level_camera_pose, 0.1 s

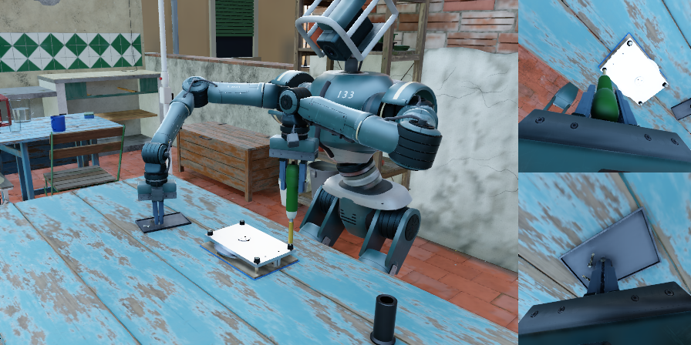R -299 551 1288, 0 100 0, 98 0 22, 3. L 86 363 1068, -1 100 -1, -94 0 34, 34. Base. Camera 567, 0 30 96, 100 -1 0
R425638572500600500598500522003 L521591517499600499406500534034 B500500500

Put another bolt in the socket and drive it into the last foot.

R425638572500600500598500522000 L522592517500600499406500534000
